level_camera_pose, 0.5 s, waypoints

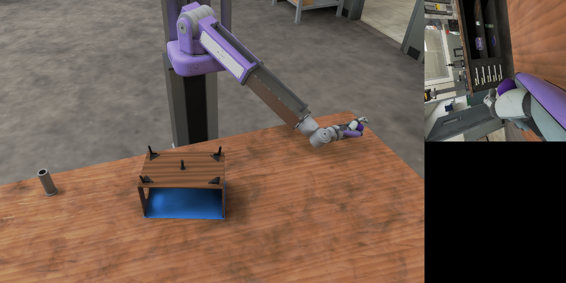R 613 898 1218, 56 -41 72, 74 64 -21, 0, tips 36 65 102, 19 31 74, 6 29 74, -8 26 69, -20 27 70. Base. Camera 1031, -2 64 77, 100 3 0
R653724555556459572574564479000t500500500i500500500m500500500r500500500l500500500 B500500500

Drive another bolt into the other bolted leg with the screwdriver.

R652721556554460574576560477000t498505497i501499488m500501499r500503485l504501483
